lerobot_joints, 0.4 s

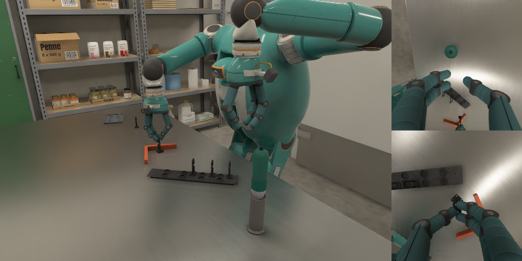R joints 76 22 -56 84 67 -96 115, 466 27 875, 1 8 -100, 71 -70 -5, 0, tips 0 -8 144, 12 7 146, -12 4 145. L joints 69 93 -47 100 -80 97 26, 425 433 1041, 0 0 -100, 100 0 0, 22, tips 0 20 145, 12 -19 147, -12 -18 146. Torso joints 474. Base. Camera 835 908 1259, -48 -80 -36, -86 52 -2
{"right_j1.pos": 76.0, "right_j2.pos": 21.9, "right_j3.pos": -55.6, "right_j4.pos": 84.3, "right_j5.pos": 67.0, "right_j6.pos": -96.3, "right_j7.pos": 115.0, "right_grip.pos": 0, "right_thumb_x.pos": 0.0, "right_thumb_y.pos": -7.7, "right_thumb_z.pos": 144.1, "right_index_x.pos": 11.5, "right_index_y.pos": 7.3, "right_index_z.pos": 146.0, "right_middle_x.pos": -11.5, "right_middle_y.pos": 4.4, "right_middle_z.pos": 145.0, "left_j1.pos": 69.3, "left_j2.pos": 93.0, "left_j3.pos": -47.0, "left_j4.pos": 99.6, "left_j5.pos": -79.6, "left_j6.pos": 96.6, "left_j7.pos": 26.3, "left_grip.pos": 17, "left_thumb_x.pos": 0.0, "left_thumb_y.pos": 20.3, "left_thumb_z.pos": 145.0, "left_index_x.pos": 11.5, "left_index_y.pos": -18.8, "left_index_z.pos": 146.6, "left_middle_x.pos": -11.5, "left_middle_y.pos": -18.4, "left_middle_z.pos": 146.2, "t1.pos": 474.1, "forward.pos": 0.0, "left.pos": 0.0, "turn_left.pos": 0.0}

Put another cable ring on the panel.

{"right_j1.pos": 78.0, "right_j2.pos": 9.4, "right_j3.pos": -55.5, "right_j4.pos": 76.4, "right_j5.pos": 59.1, "right_j6.pos": -98.9, "right_j7.pos": 147.0, "right_grip.pos": 0, "right_thumb_x.pos": 0.0, "right_thumb_y.pos": -6.4, "right_thumb_z.pos": 144.0, "right_index_x.pos": 11.5, "right_index_y.pos": 4.7, "right_index_z.pos": 145.1, "right_middle_x.pos": -11.5, "right_middle_y.pos": 4.9, "right_middle_z.pos": 145.0, "left_j1.pos": 69.2, "left_j2.pos": 93.0, "left_j3.pos": -46.9, "left_j4.pos": 99.5, "left_j5.pos": -79.6, "left_j6.pos": 96.6, "left_j7.pos": 26.2, "left_grip.pos": 17, "left_thumb_x.pos": 0.0, "left_thumb_y.pos": 19.5, "left_thumb_z.pos": 145.0, "left_index_x.pos": 11.5, "left_index_y.pos": -18.6, "left_index_z.pos": 146.5, "left_middle_x.pos": -11.5, "left_middle_y.pos": -18.5, "left_middle_z.pos": 146.2, "t1.pos": 474.1, "forward.pos": 0.0, "left.pos": 0.0, "turn_left.pos": 0.0}
